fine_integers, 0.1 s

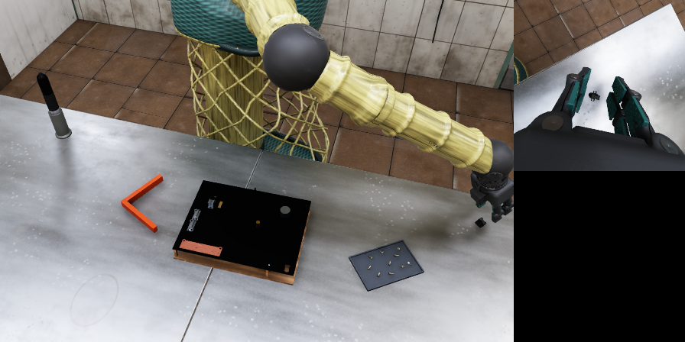R 838 -299 831, 23 39 -89, 86 -51 0, 39. Base. Camera 759 -1252 1762, -37 58 -73, 84 53 0
83796,-29925,83055,-24753,-14142,-5853,3948,0,0,0

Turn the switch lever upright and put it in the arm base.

83733,-29921,82939,-24101,-15251,-5527,4249,-5,0,-4
